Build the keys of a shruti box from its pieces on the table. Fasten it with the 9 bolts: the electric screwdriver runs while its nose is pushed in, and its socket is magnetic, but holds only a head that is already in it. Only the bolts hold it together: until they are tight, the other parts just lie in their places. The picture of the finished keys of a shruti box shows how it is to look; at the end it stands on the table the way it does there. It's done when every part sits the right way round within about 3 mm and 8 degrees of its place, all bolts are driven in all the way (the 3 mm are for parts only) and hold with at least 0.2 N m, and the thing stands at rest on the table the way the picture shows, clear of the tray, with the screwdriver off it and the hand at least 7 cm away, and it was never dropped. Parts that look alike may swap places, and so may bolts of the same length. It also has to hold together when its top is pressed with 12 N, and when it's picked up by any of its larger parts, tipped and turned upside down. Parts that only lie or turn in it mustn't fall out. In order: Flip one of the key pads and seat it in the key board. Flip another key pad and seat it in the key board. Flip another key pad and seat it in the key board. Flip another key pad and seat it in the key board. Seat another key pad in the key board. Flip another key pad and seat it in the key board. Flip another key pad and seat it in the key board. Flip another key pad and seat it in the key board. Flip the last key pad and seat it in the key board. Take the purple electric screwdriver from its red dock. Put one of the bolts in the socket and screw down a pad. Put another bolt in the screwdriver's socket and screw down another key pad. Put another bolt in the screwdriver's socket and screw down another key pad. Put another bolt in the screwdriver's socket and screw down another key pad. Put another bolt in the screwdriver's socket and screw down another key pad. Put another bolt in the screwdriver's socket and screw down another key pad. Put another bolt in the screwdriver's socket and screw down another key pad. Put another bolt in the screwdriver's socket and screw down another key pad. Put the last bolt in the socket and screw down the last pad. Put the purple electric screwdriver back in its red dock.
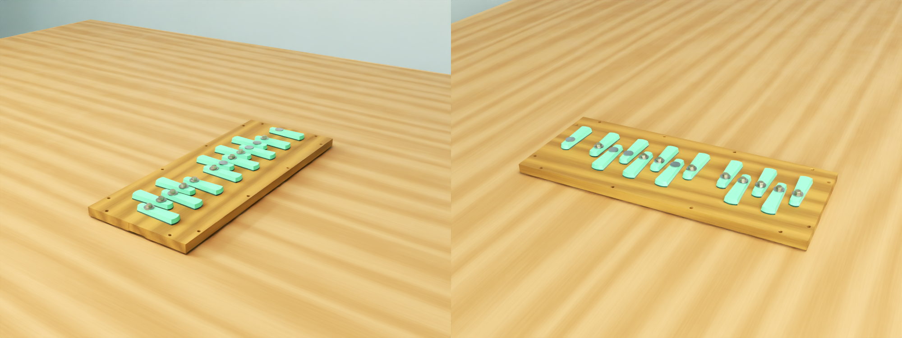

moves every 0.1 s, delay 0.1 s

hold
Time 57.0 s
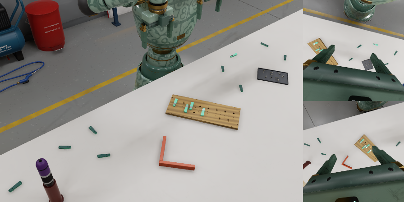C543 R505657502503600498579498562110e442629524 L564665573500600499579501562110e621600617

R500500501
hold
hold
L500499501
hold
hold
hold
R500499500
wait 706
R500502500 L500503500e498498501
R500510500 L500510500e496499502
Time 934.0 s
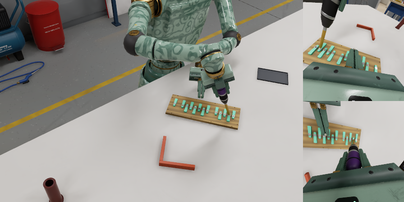C543 R570696473538592513592461506033e486654496 L554717489490545411401500511002e604709595

R498495500
R498495500
R497494501
R496491503498497501500
R494488506496493502500
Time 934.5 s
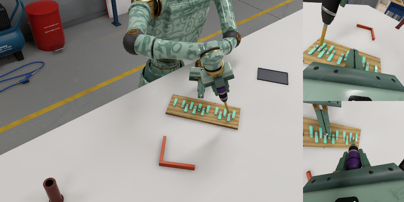C543 R568694473537592512592462508033e485652496 L554717489490545411401500511002e604709595

R490482511493487505500
R486476515491482507500
R482470520489477510500
R480466523488473511500
R481467524489472512500
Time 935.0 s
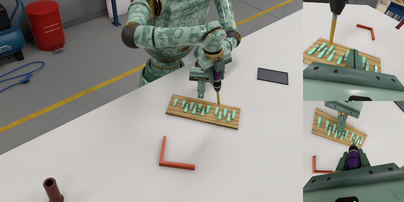C543 R560681481521598506587479545032e484643497 L554717489490545411401500511002e604709595

R482470522491474512500
R485478517494479511500
R489486512496484508500
R494495507498491505500
R497500504499496502500
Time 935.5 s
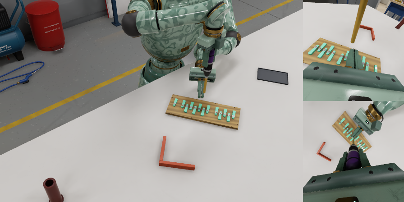C543 R554672488505600499569497573033e485635499 L554717490490545411401500511002e604709595

hold
hold
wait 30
R500499501
R499500501
R499502501
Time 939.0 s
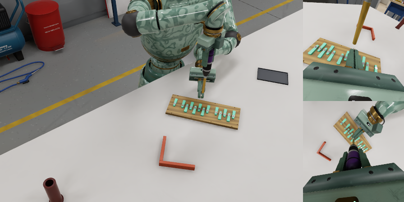C543 R554672489504600499567498574033e485635499 L554717489490545411401500511002e604709595

R498504502
R498505503
R498505503
R499504502 L500499501
R499503501
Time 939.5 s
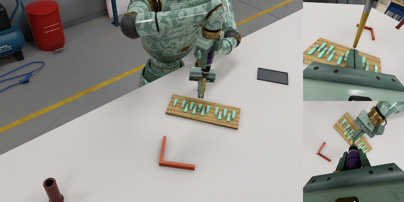C543 R553675489504600499567498574033e484637498 L554717489490545411401500511002e604709595

R499501500
R499500500
hold
hold
R500500501500497500500
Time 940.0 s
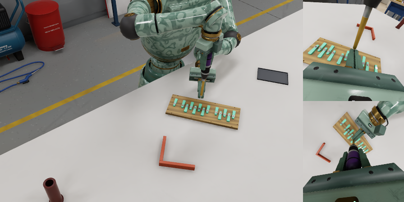C543 R553676489504600499567498574033e483638498 L554717490490545411401500511002e604709595

R500500501500490500500
R499500501500485500500
R499500501500484500500
R499500501500484500500
R500500501500484500500
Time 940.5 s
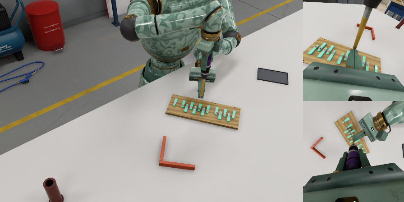C543 R553677489504600500548498588033e483640498 L554717490490545411401501511000e604709595

R500499500499484500500
R500499501499484500500
R500498501500491500500
R500498500500502500500
R500499500500507500500
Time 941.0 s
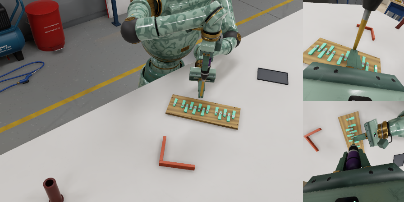C543 R553677489504600501530498595032e484641497 L554717490490545411401500511000e604709595

hold
R499499501499501500500
hold
hold
hold
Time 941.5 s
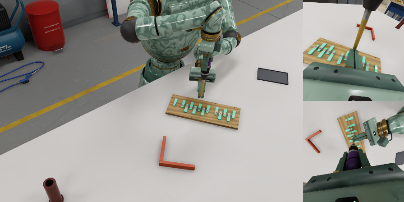C543 R553677489504600500535498594032e484641497 L554717489490545411401500511002e604709595

hold
hold
hold
hold
hold
hold
hold
hold
hold
hold
hold
hold
hold
hold
hold
R500498501
R500497501
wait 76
L500500501500500500514
L500500501500500500508
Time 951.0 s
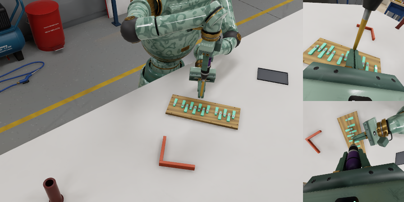C543 R553677489504600500535498594032e484641497 L554717490490544411401500511013e604709595

hold
hold
R500498501
R500495501 L500497503
R500492501 L501496507
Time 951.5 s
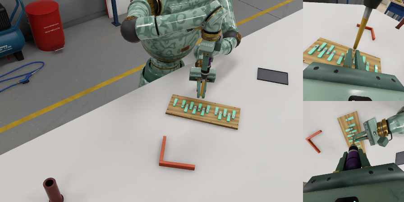C543 R553676489504600500535499594032e484640498 L554717490490545411401500511010e604710595

R503489500500501500500 L505495513501500500500
R508488497500503500500 L511495519503500500500
R518493494500507500500 L520496525506500499500e516506514
R527501491500510500500 L527498529509500499500
R536510489500512500500 L534500532511500499500
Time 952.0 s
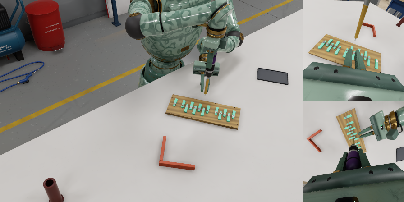C543 R558673487504600500541498591032e488637498 L560715499490550414401500511010e609712599

R542515487499514500500 L539501534512500498500
R544517486499516500500 L540502535513500498500
R543516486499515499500e545512506 L540503536513500498500e527497519
R539516488499514499500 L538502537513500498500
R532518491499511499500 L537502537514500498500
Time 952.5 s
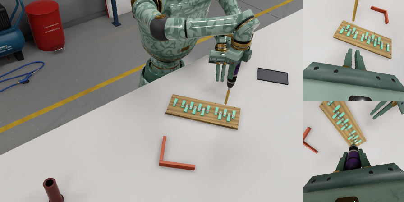C543 R582682479503600499565498576032e515642501 L582716519492569428401500512010e626711611

R522517493499508499500 L538501535514500498500
R513515496500505499500 L538501535514500498500e528486519
R505511498 L539501536514500498500
R501506500 L540500538514500498500
L541500537513500498500
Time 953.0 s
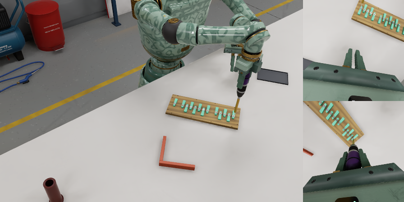C543 R588690477504600499571498570032e522646503 L602717539494584446401501512010e642703623

L541501535513499498500e526479525
L540501535514500498500
L540501536514500498500
L541501538514500498500
L540502538514499498500
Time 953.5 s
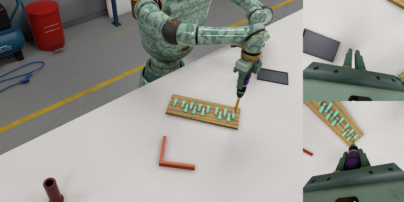C543 R588690477504600499571498570032e522646503 L621718555497594465401501512010e652694634

L540500536513500498500e513481527
L539499536513500499500
L540498537514500499500
L539498536513500498500
L535499532512500498500
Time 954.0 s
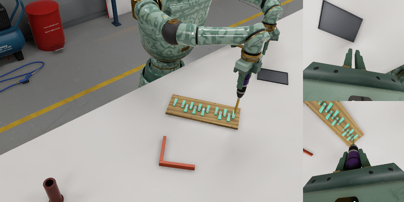C543 R588690477504600499571498570032e522646503 L643718577499599490401501513010e660681652

L528500527510500498500
L520499519507499499500
L512498512504499499500
L505499506
L501500502501500500500
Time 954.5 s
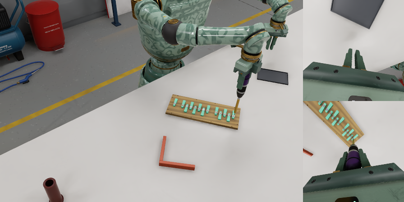C543 R588690477504600499571498570032e522646503 L653718586501600500401501512010e661677657

hold
L500499500
hold
hold
hold
hold
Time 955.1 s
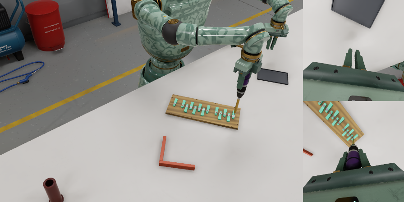C543 R588690477504600499571498570032e522646503 L653718585501600501401501512010e661677657

hold
hold
hold
hold
hold
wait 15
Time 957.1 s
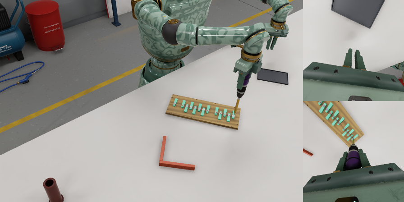C543 R588690477504600499571498570032e522646503 L653718585501600501401501512010e661677657

hold
hold
hold
hold
hold
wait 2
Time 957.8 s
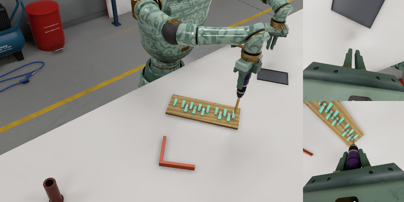C543 R588690477504600499571498570032e522646503 L653718585501600501401501512010e661677657

hold
hold
hold
hold
hold
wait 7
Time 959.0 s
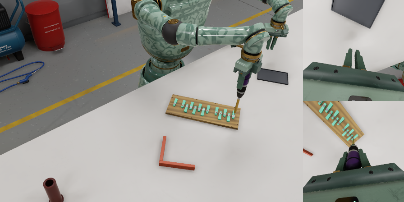C543 R588690477504600499571498570032e522646503 L653718585501600501401501512010e661677657

hold
hold
hold
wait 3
R499500501
R499501501
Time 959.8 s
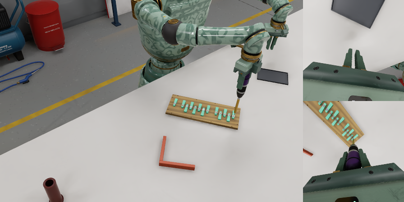C543 R588690477504600499571498570032e522646503 L653718585501600501401501512010e661677657

R499502501
R499502500
R499501500
R499500501
hold
